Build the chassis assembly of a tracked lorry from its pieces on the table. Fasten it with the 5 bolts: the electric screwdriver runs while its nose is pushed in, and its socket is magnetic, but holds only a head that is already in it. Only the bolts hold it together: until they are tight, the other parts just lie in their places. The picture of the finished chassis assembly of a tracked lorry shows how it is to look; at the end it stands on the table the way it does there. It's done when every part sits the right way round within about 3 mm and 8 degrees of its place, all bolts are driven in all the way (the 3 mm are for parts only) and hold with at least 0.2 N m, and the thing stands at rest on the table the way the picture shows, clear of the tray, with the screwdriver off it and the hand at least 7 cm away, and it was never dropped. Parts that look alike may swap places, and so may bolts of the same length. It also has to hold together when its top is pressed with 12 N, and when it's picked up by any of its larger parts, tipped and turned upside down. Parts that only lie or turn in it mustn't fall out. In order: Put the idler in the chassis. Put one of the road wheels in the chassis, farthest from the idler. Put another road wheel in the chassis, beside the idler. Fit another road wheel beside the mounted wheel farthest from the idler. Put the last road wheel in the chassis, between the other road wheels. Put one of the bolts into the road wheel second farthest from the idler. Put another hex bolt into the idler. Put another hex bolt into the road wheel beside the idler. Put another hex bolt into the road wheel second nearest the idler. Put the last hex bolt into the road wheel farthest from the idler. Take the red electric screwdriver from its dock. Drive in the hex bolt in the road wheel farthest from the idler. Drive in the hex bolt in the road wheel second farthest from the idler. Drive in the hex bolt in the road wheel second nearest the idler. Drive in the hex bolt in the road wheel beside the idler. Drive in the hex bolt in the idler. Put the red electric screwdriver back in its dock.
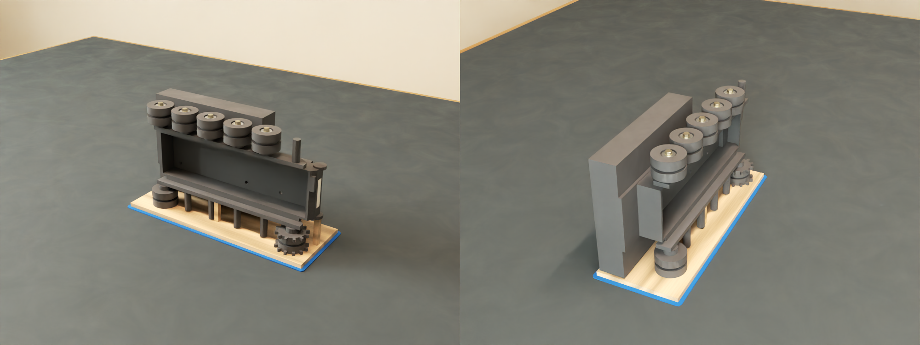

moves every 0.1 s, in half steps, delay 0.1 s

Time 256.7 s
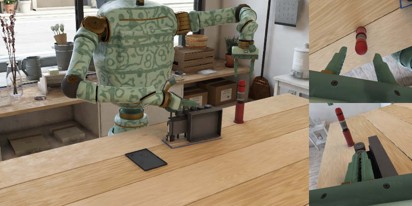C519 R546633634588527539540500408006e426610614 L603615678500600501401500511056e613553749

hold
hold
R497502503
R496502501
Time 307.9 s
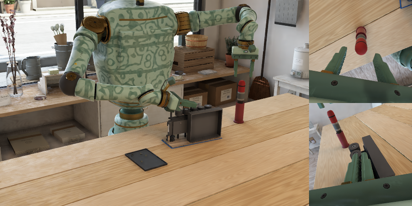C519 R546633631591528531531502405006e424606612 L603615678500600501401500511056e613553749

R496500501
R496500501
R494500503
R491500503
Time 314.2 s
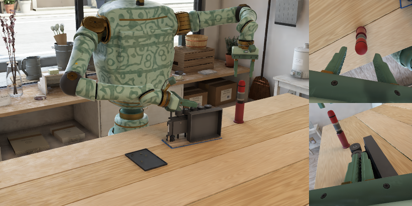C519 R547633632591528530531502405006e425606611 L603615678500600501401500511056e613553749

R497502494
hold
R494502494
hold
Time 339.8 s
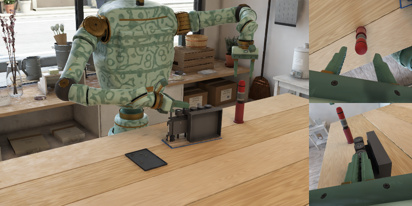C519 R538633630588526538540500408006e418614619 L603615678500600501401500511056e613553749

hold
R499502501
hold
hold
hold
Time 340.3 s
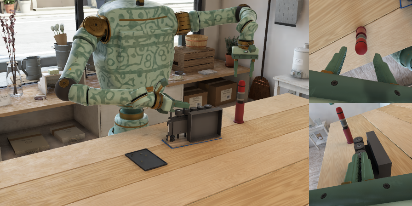C519 R538633630589526538540500408006e418614619 L603615678500600501401500511056e613553749

R497502503
R497502500
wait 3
R500500497
R501502499
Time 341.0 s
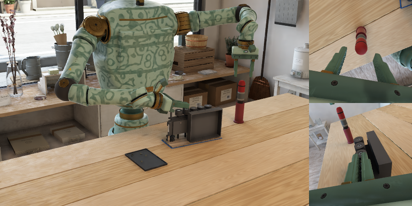C519 R538633630588526539540500408006e418614619 L603615678500600501401500511056e613553749

hold
hold
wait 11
R501502499
R503502500
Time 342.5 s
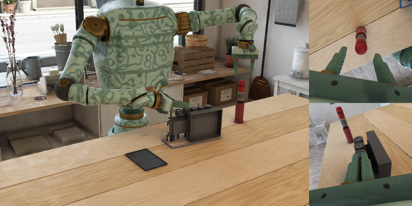C519 R538633630588527539540500408006e418614619 L603615678500600501401500511056e613553749

hold
hold
R503500503
hold
R501502504
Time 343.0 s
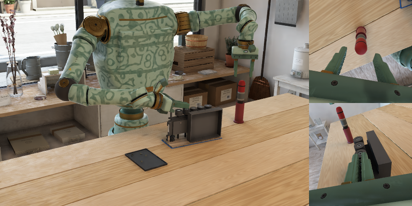C519 R538633630588527538540500408006e418614619 L603615678500600501401500511056e613553749

R500502503
hold
R499500501
hold
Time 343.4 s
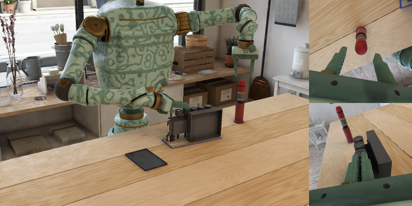C519 R538633630588527538540500408006e418614619 L603615678500600501401500511056e613553749

hold
R499500499
hold
R500502497
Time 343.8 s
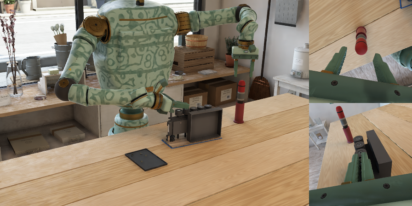C519 R538633630588527538540500408006e418614619 L603615678500600501401500511056e613553749

R501502499
R501502499
R501502501
hold
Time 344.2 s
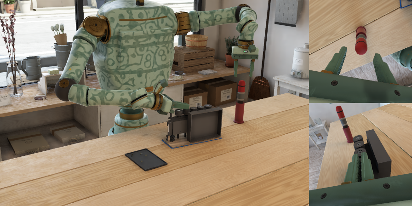C519 R538634630588527539540501408006e418615619 L603615678500600501401500511056e613553749

hold
R501502501
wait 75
R501502501500500500508
hold
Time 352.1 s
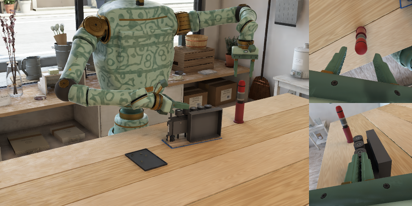C519 R538634630588527538540500408006e418615619 L603615678500600501401500511056e613553749

hold
R499502501
R499502501500500500515
R500502503499500501503
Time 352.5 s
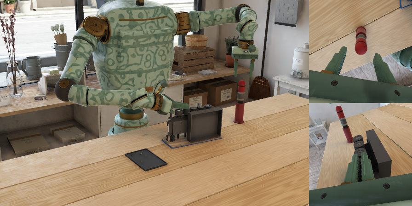C519 R538634630589526538540500408006e418615619 L603615678500600501401500511056e613553749

hold
hold
R499500499500500500505
hold
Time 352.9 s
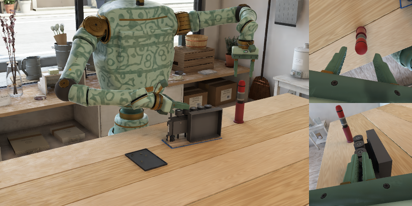C519 R538634630588527538540500408009e418615619 L603615678500600501401500511056e613553749

hold
hold
hold
R500498500
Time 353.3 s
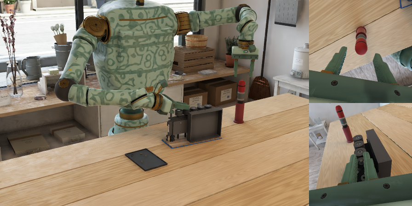C519 R538634630588527538540500408014e418615619 L603615678500600501401500511056e613553749

R500496500
R497490500
R493482499
R487476493
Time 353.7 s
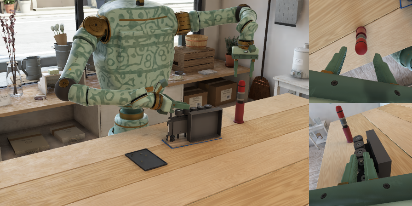C519 R538633630588527538540500408014e418614619 L603615678500600501401500511056e613553749

R482472487
R468474473
R452482457
R441502446497498500500
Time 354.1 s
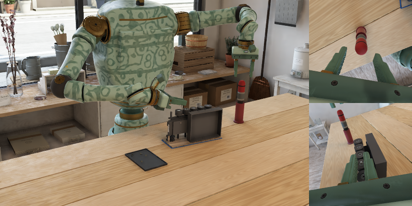C519 R534628626588527538539500408014e413610617 L603615678500600501401500511056e613553749

R437522439492496500500
R443530444479492498500
R452532457465488498500
R464532469449482499500
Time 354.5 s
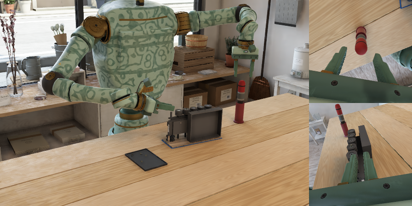C519 R521631614587530538542493410014e405608619 L603615678500600501401500511056e613553749

R472530477438476499500
R478524480434470501500
R480522483434468501500
R482520484434464501500
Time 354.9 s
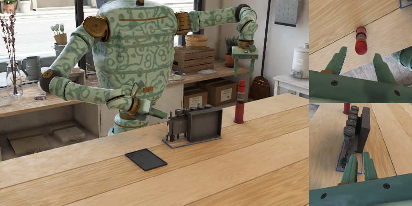C519 R513638607580548536558452435014e404606618 L603615678500600501401500511056e613553749

R482518487436462501500
R483518486438458502500
R482522487439456504500
R480522486443454505500
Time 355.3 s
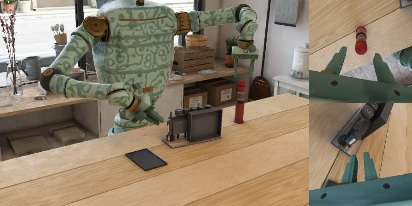C519 R509643604569565531571432484014e406604616 L603615678500600501401500511056e613553749

R480520486446450505500
R482520484448448507500
R482520484449446508500
R480520486452444508500
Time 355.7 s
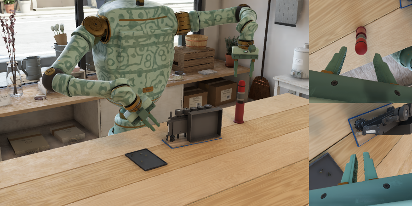C519 R506647601557578526571437533014e408604615 L603615678500600501401500511056e613553749

R480518486456442509500
R480518486457440511500
R480520486460438511500
R480520486465436512500
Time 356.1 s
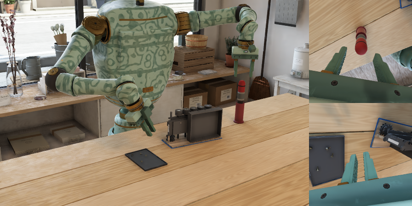C519 R501651597541589519548461578014e411603613 L603615678500600501401500511056e613553749

R480520486467436515500
R482520487470434518500
R482520487473434518500
R482522487476434518500
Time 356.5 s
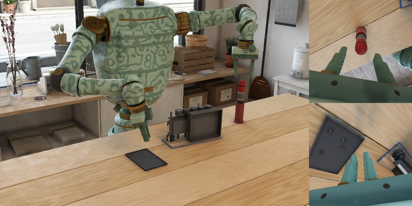C519 R497656594523596512506486599014e416603612 L603615678500600501401500511056e613553749

R483522489480434520500
R483522489484442518500
R485518490487454515500
R489514491491468511500
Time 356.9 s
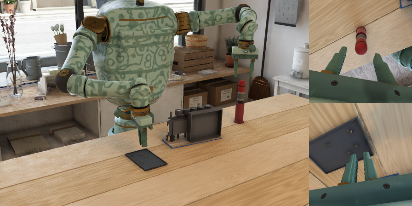C519 R494661591506600504460499591014e421604611 L603615678500600501401500511056e613553749

R493510496496482507500
R496506499497492503500
hold
hold
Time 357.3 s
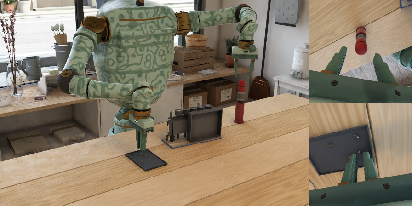C519 R492664590500600500445500583014e423604611 L603615678500600501401500511056e613553749

hold
hold
hold
hold
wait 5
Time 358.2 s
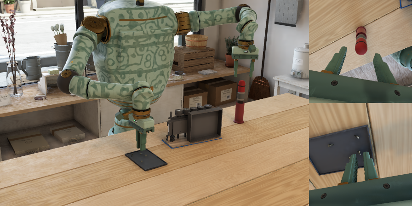C519 R492664590500600500445500583014e423604611 L603615678500600501401500511056e613553749

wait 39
R500500500500494500500
R497502497500476500500
R494506494500460500500
R493506493500468500500
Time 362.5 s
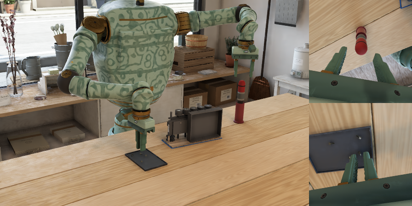C519 R492664589500600500435500576014e423604611 L603615678500600501401500511056e613553749

R493506493500486500500
R494508494
R496508496
R496508496
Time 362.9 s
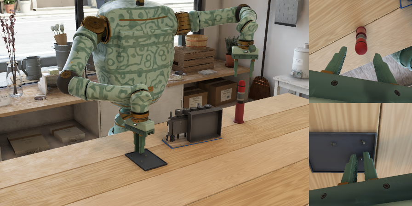C519 R490666588500600500427500569014e422605611 L603615678500600501401500511056e613553749

R497508497
R499508499
R500508500
R500506500
